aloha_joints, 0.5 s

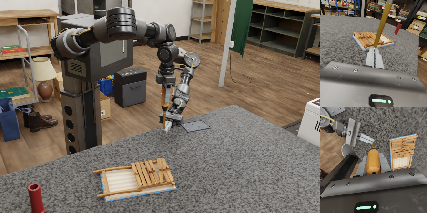R joints 116 12 -110 106 -69 21 -45, 488 -92 277, 0 0 -100, 73 -68 0, 31. L joints 65 21 -121 91 27 7 -115, 489 -77 100, 17 -97 -16, -98 -17 0, 2. Torso joints 744. Base. Camera 1045 -1163 829, -43 79 -44, 87 50 5
[1.137, 0.369, -2.119, 1.580, 0.469, 0.131, -2.012, 0.02, 2.020, 0.215, -1.921, 1.843, -1.207, 0.360, -0.780, 0.28, 0.744, 0.000, 0.000, 0.000]

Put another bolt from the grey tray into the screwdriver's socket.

[1.137, 0.369, -2.118, 1.579, 0.470, 0.132, -2.011, 0.03, 2.019, 0.213, -1.920, 1.847, -1.208, 0.353, -0.775, 0.00, 0.744, 0.000, 0.000, 0.000]
